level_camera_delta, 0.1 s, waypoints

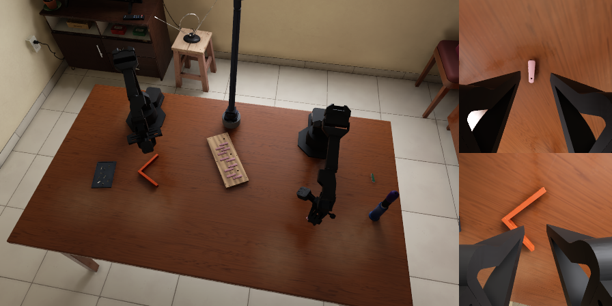R -386 1245 857, 0 100 -1, 94 0 34, 27. L 363 1319 539, 1 100 0, -63 0 -78, 36. Camera 1395, -1 83 55, 100 1 0

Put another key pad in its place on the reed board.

R500501501501500499500 L502500500500497500498
